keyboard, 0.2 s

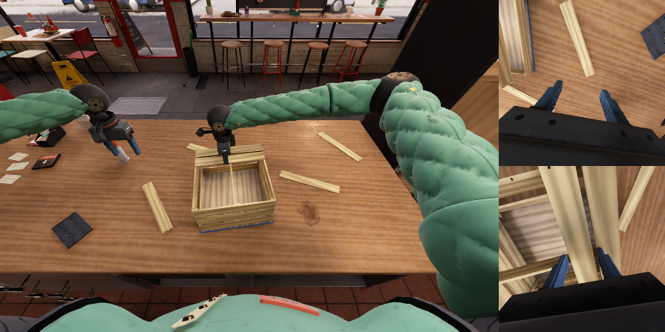R -101 550 542, -2 99 12, -14 -12 98, 53. L -463 472 488, 0 100 0, -100 0 -5, 70. Base. Head 0 48. Camera 1516, 0 75 66, 100 0 0

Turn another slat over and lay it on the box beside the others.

R> d5 r10 s1 L> d7 f31 s14 q5
